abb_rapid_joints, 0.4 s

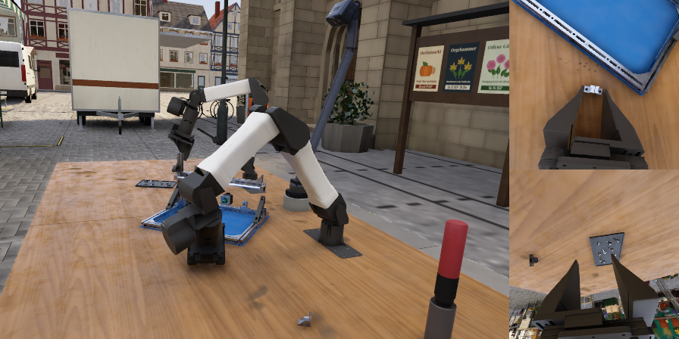R joints -23 -10 115 56 89 -3, 306 -403 116, 32 -11 -94, 33 94 0, 56. L joints -12 39 91 70 55 57, 404 246 25, -16 -62 -77, -97 25 0, 34. Camera 655 1112 408, -39 -90 -21, -92 39 5
T_ROB_R: MoveAbsJ [-23.0,-10.2,114.9,55.5,88.5,-3.5], vmax, fine, tool0;
T_ROB_R: g_MoveTo 56.2;
T_ROB_L: MoveAbsJ [-12.4,39.3,90.5,70.4,55.4,56.7], vmax, fine, tool0;
T_ROB_L: g_MoveTo 34.4;

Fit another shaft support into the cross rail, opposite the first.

T_ROB_L: MoveAbsJ [-13.4,38.9,87.9,74.4,56.2,55.6], vmax, fine, tool0;
T_ROB_L: g_MoveTo 28.4;
